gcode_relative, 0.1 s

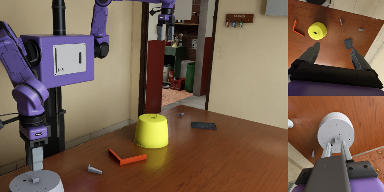R 584 -501 200, 0 0 -100, 97 -24 0, 30. L 405 426 522, 0 0 -100, 0 100 0, 94. Base. Camera 1289 -927 619, -58 77 -26, 79 61 4

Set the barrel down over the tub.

T1 G91 G1 X-0.9 Y-0.4 Z-7.0
